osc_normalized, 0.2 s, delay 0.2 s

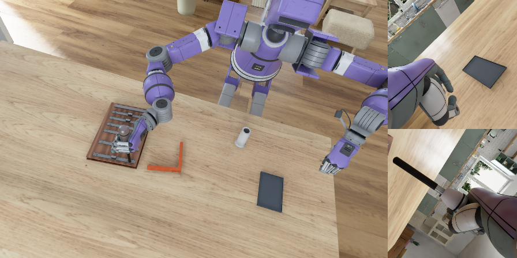R 704 -456 175, 42 -90 -5, 90 43 -5, 0, tips 35 64 102, 20 38 68, 5 37 67, -9 34 62. L 522 289 143, 0 0 -100, -94 34 0, 1, tips 17 -35 106, 19 -59 108, 6 -44 74, -10 -40 66. Base. Camera 1077 -156 902, -59 -5 -81, -26 96 13

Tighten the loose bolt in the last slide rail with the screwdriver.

[-0.025, -0.040, -0.030, 0.000, 0.000, 0.000, 1.00, 0.000, 0.000, 0.000, 0.000, 0.000, 0.000, 0.000, 0.000, 0.000, 0.000, 0.000, 0.000, 0.000, 0.000, 0.000, 0.000, 0.000, 0.000, 0.98, 0.000, 0.000, 0.000, 0.000, 0.000, 0.000, 0.000, 0.000, 0.000, 0.000, 0.000, 0.000, 0.000, 0.000, 0.000]
